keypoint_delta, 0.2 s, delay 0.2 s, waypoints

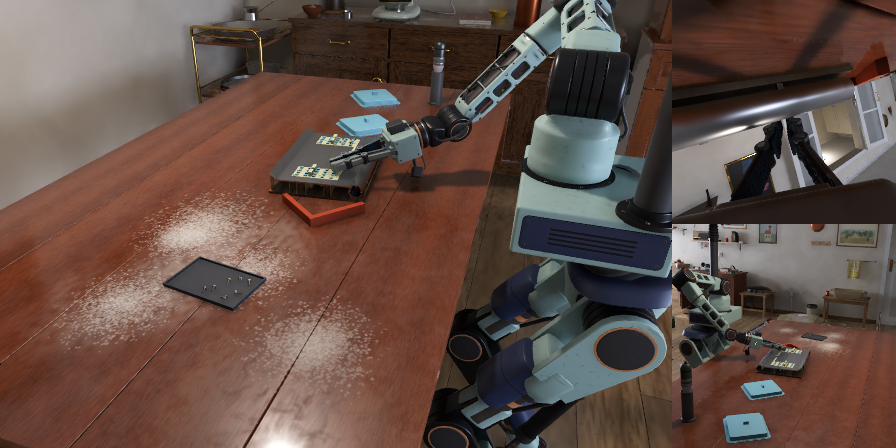R 6 499 1167, -94 28 -19, 20 0 -98, 10. Base. Camera 554, 0 49 87, 100 0 0

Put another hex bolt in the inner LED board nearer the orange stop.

R484467489502503481512506475 B500500500
